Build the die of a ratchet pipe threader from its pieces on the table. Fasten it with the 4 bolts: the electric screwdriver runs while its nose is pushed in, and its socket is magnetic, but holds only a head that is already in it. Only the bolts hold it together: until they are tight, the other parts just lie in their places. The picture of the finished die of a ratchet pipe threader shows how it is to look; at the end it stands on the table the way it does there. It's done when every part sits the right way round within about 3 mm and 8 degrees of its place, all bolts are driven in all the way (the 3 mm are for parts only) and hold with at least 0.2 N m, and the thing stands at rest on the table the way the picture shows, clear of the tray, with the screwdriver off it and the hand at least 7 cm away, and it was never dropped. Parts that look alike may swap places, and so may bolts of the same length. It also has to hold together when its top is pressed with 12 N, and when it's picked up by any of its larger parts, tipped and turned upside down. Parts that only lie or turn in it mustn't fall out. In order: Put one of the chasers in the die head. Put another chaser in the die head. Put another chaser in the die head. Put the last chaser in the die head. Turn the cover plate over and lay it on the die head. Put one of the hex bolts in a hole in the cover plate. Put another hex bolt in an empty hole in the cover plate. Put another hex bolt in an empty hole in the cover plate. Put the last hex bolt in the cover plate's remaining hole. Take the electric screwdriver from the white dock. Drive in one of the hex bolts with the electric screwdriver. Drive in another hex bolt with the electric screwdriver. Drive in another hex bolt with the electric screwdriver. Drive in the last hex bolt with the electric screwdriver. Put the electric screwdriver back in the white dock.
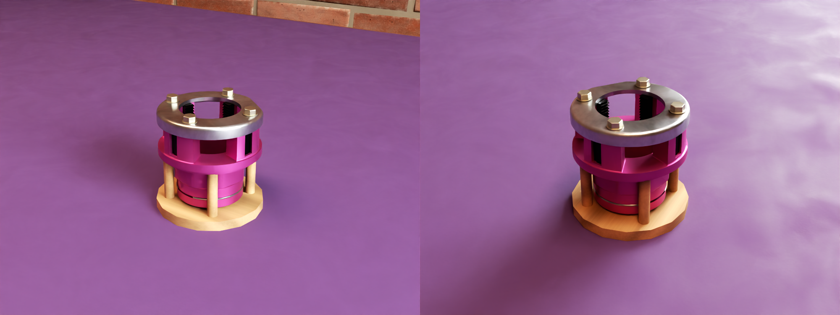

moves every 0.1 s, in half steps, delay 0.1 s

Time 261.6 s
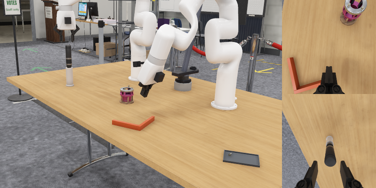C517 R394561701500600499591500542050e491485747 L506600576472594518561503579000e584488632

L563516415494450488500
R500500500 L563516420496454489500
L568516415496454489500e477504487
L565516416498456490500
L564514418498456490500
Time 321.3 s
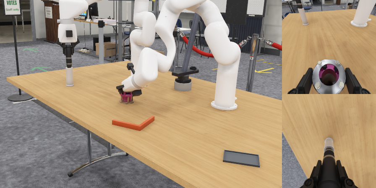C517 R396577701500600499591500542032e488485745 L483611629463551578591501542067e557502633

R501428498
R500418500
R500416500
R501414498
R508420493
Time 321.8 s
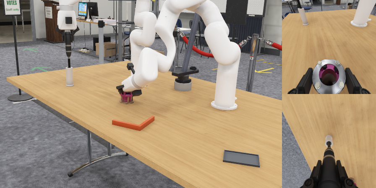C517 R396558700500600499591500542032e491485747 L483611629463550578591501542067e557502633

R525438481
R543458467
R559482455
R572498448
R580504441
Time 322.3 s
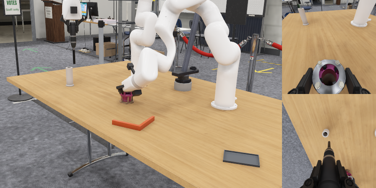C517 R407546693500600499591500542032e496485750 L483611629463550578591500542067e557502633

R581504439
R581506437
R583506438
R582504440
R580506441
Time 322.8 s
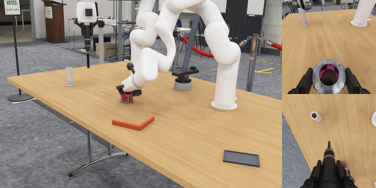C517 R429548676500600499591500542032e503486753 L483611629463550578591500542067e557502633

R583506438
R582504440
R580504441
R578506440
R581506439
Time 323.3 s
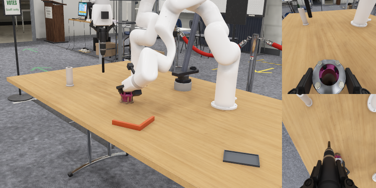C517 R452550660500600500591500541032e504486753 L483611629463550578591500542067e557502633

R582506440
R582510442
R573512440
R554518444
R534522448
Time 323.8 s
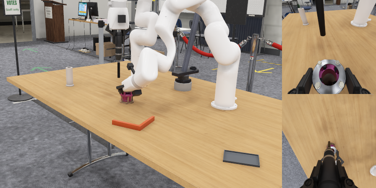C517 R473553644500600500591500542032e502485747 L483611629463551578591501542067e557502633

R515524456
R504522464
R499518475
R496506485
hold
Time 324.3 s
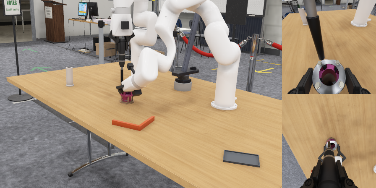C517 R476559634501600500591500542032e496486739 L483611629463551578591501543067e557502633

R500500500
hold
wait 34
R498496499
R499494497
hold
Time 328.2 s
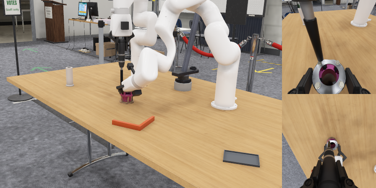C517 R475560633501600500591500542032e495486738 L483611629463550578591500542067e557502633

R499500497
R499500497
hold
hold
hold
